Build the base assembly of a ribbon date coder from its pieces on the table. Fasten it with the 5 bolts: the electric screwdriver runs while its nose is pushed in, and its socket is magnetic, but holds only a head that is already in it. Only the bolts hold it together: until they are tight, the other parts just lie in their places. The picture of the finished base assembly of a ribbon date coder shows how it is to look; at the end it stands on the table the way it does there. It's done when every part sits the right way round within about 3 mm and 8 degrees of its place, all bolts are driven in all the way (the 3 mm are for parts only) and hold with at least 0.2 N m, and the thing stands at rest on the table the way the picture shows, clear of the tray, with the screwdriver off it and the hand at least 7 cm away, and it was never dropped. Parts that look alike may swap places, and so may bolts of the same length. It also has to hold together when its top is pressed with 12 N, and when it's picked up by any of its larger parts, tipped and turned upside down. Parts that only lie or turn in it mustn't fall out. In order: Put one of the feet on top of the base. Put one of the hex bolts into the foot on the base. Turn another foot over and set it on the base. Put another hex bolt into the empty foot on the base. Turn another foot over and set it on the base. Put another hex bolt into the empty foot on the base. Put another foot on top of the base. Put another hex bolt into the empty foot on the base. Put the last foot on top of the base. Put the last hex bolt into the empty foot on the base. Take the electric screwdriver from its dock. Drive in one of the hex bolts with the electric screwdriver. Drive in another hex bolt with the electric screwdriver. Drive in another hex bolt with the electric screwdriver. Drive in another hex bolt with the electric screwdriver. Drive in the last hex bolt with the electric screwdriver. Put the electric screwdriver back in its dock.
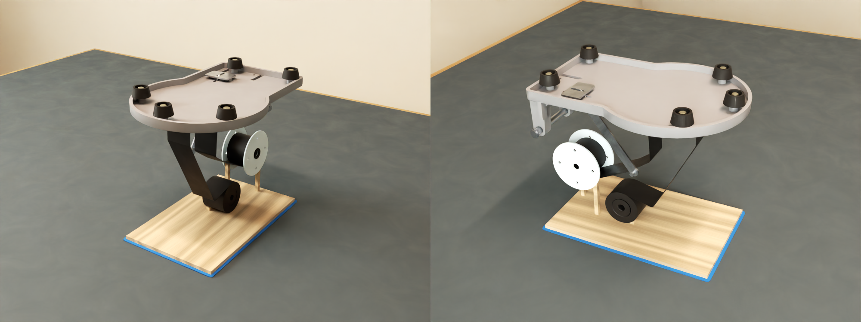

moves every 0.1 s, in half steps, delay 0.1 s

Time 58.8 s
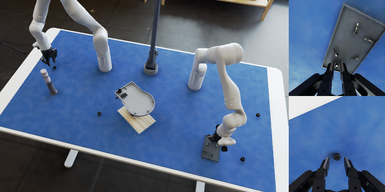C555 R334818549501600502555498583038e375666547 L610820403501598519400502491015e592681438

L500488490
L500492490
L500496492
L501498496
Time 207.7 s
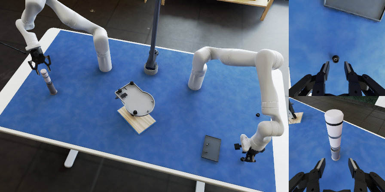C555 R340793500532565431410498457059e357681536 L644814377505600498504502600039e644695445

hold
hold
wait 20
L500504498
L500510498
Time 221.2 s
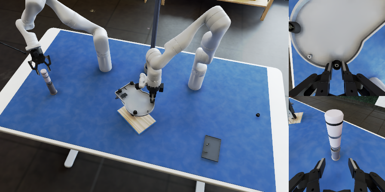C555 R340793500532565431410498457059e357681536 L513774442505600497505502600022e579660469

hold
hold
L500500498
L502494498
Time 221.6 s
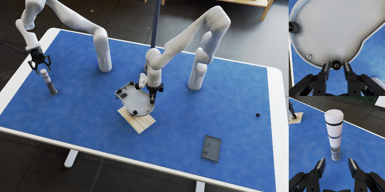C555 R340793500532565431410498457059e357681536 L513774443505600498505502600034e579661469

L505486495
L514474489
L527470481500502498480
L544470465
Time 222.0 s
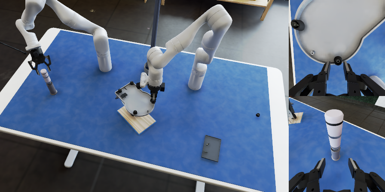C555 R340793500532565431410498457059e357681536 L515770441505600497505503600034e580660470

L558476452500502498500
L572484441499504496500
L580494440
L585502435499504496500e536504487
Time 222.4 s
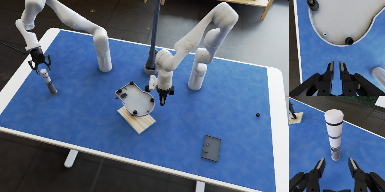C555 R340793500532565431410498457059e357681536 L528766431507600497507503600014e587658473

L585508435499504494500
L584518437501504494500
L584524439499504496500
L581532442499504496500
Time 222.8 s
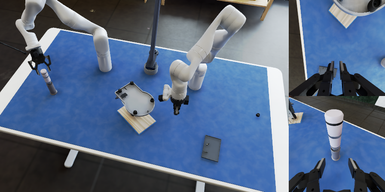C555 R340793500532565431410498457059e357681536 L548769416510599496511503599014e596660469

L577540445499504496500
L572550448499504496500
L570556450499502496500
L564562451497504496500
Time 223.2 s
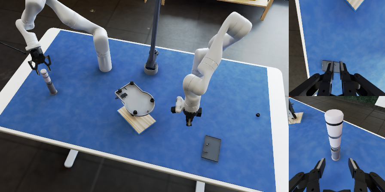C555 R340793500532565431410498457059e357681536 L562778406512599496514502599014e600663463

L560568452497504496500
L555574457499504496500
L553578459499504496500
L549580460497504496500e519544448
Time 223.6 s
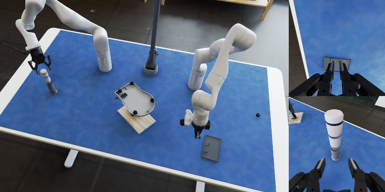C555 R340793500532565431410498457059e357681536 L575792396515599496516502599014e605670453

L546582463497504494500
L539576470
L530564476498504498500
L521544484498502498500
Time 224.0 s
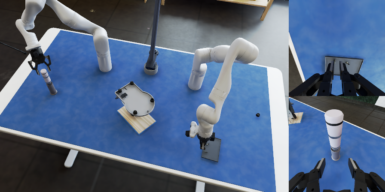C555 R340793500532565431410498457059e357681536 L585811388517598495519502598014e609681440

L510526490
L503510495
hold
hold
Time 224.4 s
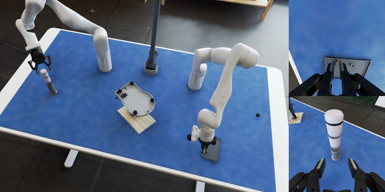C555 R340793500532565431410498457059e357681536 L587814387518598494519503598014e609683438

hold
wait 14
L504504499
L508508499
L514514497
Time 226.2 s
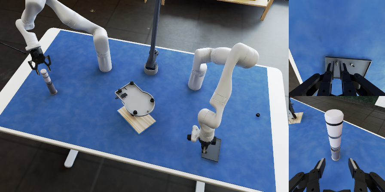C555 R340793500532565431410498457059e357681536 L587814387518598494520503598014e609683438

L518518497500502500500
L516522497
L512520498
L506516499
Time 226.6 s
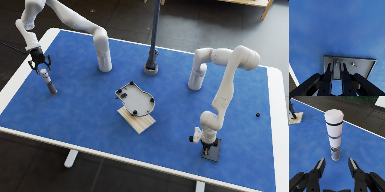C555 R340793500532565431410498457059e357681536 L590819386518598494520502598014e611686436

L504510499
L500508500
hold
hold
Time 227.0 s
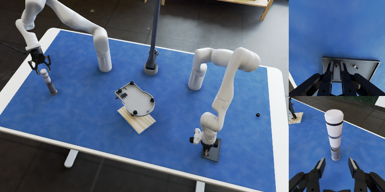C555 R340793500532565431410498457059e357681536 L591821386518598494520503598014e611687436

L500500500500500500486
hold
hold
hold
hold
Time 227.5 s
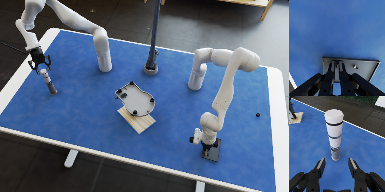C555 R340793500532565431410498457059e357681536 L591821386518598494520503598008e611687436

L502498500
L506494497
L513494493
L517498491
L515504495
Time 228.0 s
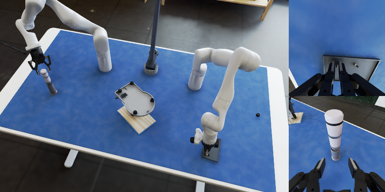C555 R340793500532565431410498457059e357681536 L593820385518598494520503598008e612687436

L507506497500500500514
L504504497500500498506
hold
hold
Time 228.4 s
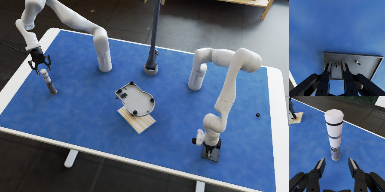C555 R340793500532565431410498457059e357681536 L594821384518598494520502598022e613687435

hold
L500498500
L498496500
L496492501
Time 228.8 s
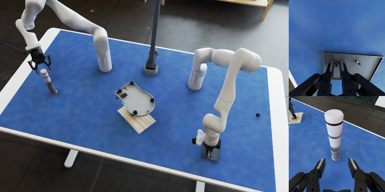C555 R340793500532565431410498457059e357681536 L594820384518598494520502598015e612687436

L490490502
L486488503
L484488503
L488490502
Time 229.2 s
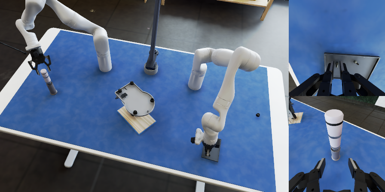C555 R340793500532565431410498457059e357681536 L592818385518598494520502598015e612686436

L492494501
L496498501
hold
hold
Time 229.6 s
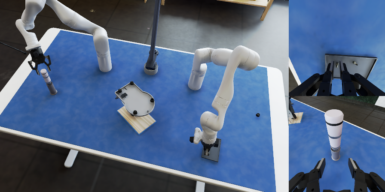C555 R340793500532565431410498457059e357681536 L591817385518598494520502598015e610685437

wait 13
L500502500
L500504502500502500500
L498510502500504500500
L498512502500506500500
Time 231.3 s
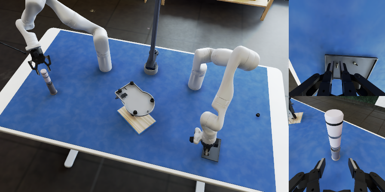C555 R340793500532565431410498457059e357681536 L590818385518598493522502598015e610686436

L498512502
L498512502500502500500
L498510502
L500506500
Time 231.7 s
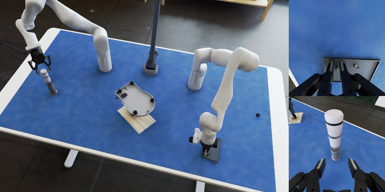C555 R340793500532565431410498457059e357681536 L590821386518598493524502597015e610687435

hold
L500504500
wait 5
L500504500500502500493
L500504500500502500493
L500504500500500500493
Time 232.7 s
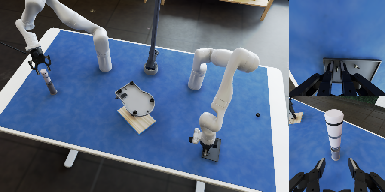C555 R340793500532565431410498457059e357681536 L590821386518598493525502597007e610687435

L500500500
hold
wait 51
L500504500500500500505
hold
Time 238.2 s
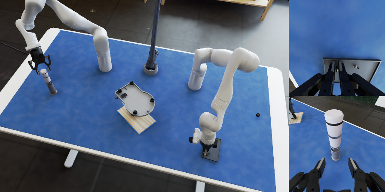C555 R340793500532565431410498457059e357681536 L590821386518598493524502597008e610687435

hold
hold
hold
L500502502
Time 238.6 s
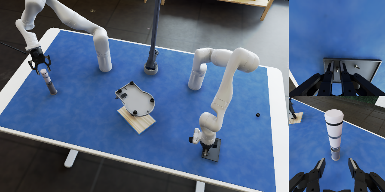C555 R340793500532565431410498457059e357681536 L590821386518598493524503597013e610687435

L498500502
hold
L498504500
L500504500
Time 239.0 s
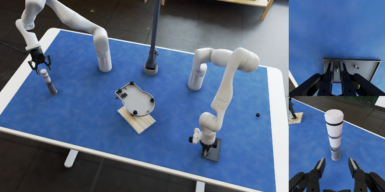C555 R340793500532565431410498457059e357681536 L590821386518598493524502597013e610687435

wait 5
L500504500500500500494
L500504500500500500494
L500504500500500500494
L500504500500500500495
hold
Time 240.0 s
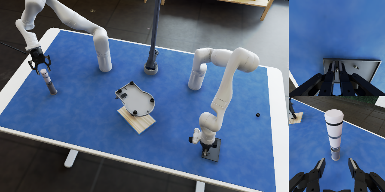C555 R340793500532565431410498457059e357681536 L590821386518598493524502597007e610687435

hold
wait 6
L500504500500500502505
hold
hold
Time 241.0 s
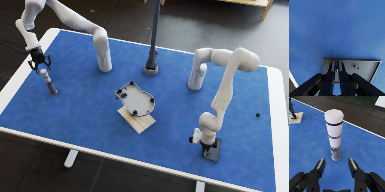C555 R340793500532565431410498457059e357681536 L590821386518598493524502597007e610687435

hold
hold
L500500502
hold
L500504502
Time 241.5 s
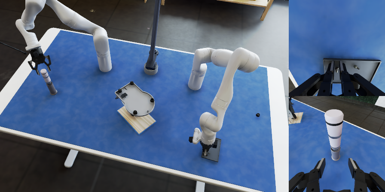C555 R340793500532565431410498457059e357681536 L590821386517598493524502597012e611687435

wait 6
L500504500500500500494
L500504500500500500494
L500504500500500500494
hold
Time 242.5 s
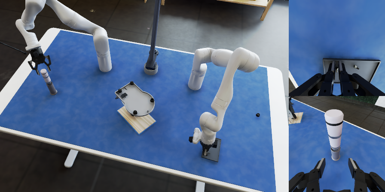C555 R340793500532565431410498457059e357681536 L590821386518598493524502597007e610687435

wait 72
L500502500
L500494500
L499482504
L498460509500502500500
L499440516
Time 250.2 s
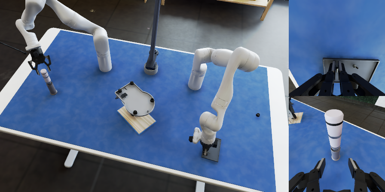C555 R340793500532565431410498457059e357681536 L590818387518598493525502597007e611684438

L499424529500504500500e512454553
L499414539502506500500
L498406545502508500500
L495402550502508500500
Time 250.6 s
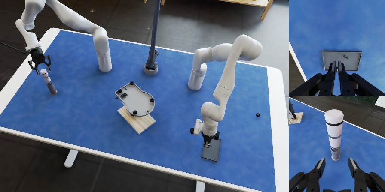C555 R340793500532565431410498457059e357681536 L589804392518598493527502596007e612676447

L492404554502508500500
L490408555504508501500
L483410558505510505500
L477412561509508513500
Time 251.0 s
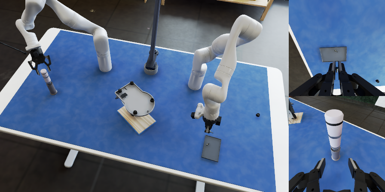C555 R340793500532565431410498457059e357681536 L588784403517598492534501594007e612664465

L470418565514508522500
L463426564521508535500
L450434560525508546500
L441442556528506554500e562516506
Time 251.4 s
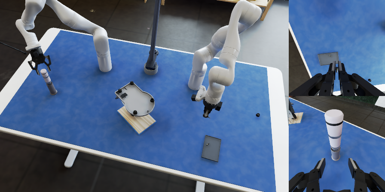C555 R340793500532564431410498457059e357681536 L582766417502600500540499592007e613658482

L425452555530506560500
L414466551530506563500
L404482539530504563500
L399498527532502563500
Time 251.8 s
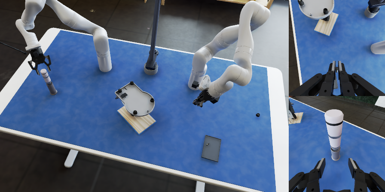C555 R340793500532564431410498457059e357681536 L567756428463591519545500590007e626662481

L393514516532500563500
L398524507532500561500
L412528498529498556500
L430526495525498546500
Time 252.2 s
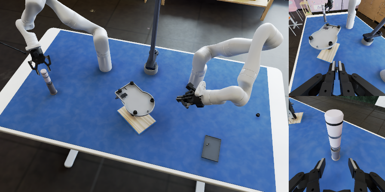C555 R340793500532565431410498457059e357681536 L547758432430561537546500589007e643680461

L450520493517498534500
L469514496510498520500
hold
L496504499
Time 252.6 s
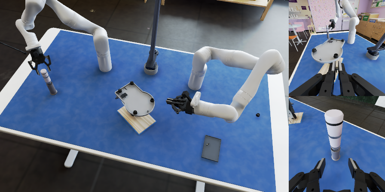C555 R340793500532565431410498457059e357681536 L535763431417536543546499589007e651702445

hold
hold
hold
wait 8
L494500503
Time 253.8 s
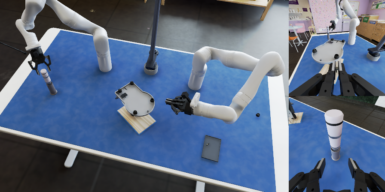C555 R340793500532565431410498457059e357681536 L535763431417536542545499589007e651702445

L487500507
L474498515
L461498522
L449500530
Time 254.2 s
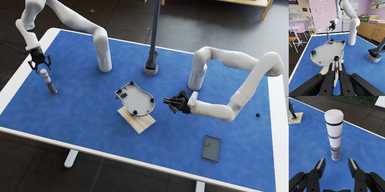C555 R340793500532565431410498457059e357681536 L530763433417535543545499589007e649702444

L440502536
L443506533
L452510527
L468516516
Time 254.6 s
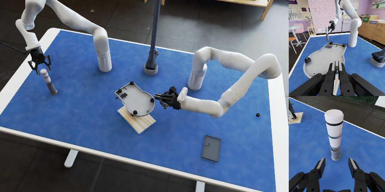C555 R340793500532565431410498457059e357681536 L518764440417536543545499589007e644702439

L481516510
L492516501
L498512500
L502510498
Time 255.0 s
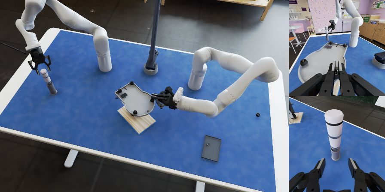C555 R340793500532565431410498457059e357681536 L516768441417535543545499589007e643704437

L502508498
L502506500
L502508500500500500500
hold
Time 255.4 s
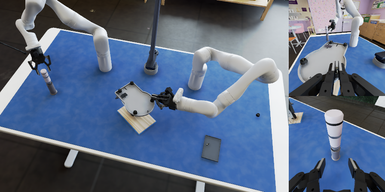C555 R340793500532565431410498457059e357681536 L516768441417535542545500589007e643705437

hold
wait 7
L500498500
L502496500
hold
